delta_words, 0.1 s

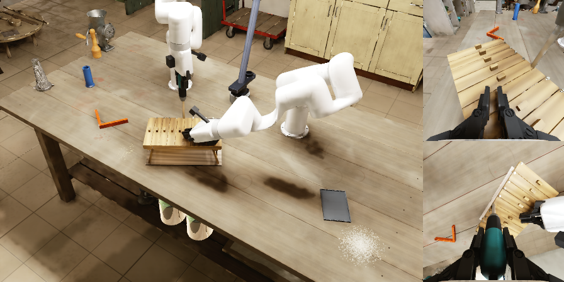R -113 828 1319, 0 100 -1, 52 -1 -85, 31. L -85 986 1189, -75 49 45, 51 0 86, 12. Camera 1126, 0 65 76, 100 0 0

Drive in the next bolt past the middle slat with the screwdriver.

R up 3 near 1 tipaway 0 close 31 L right 1 down 5 tipright 1 open 1
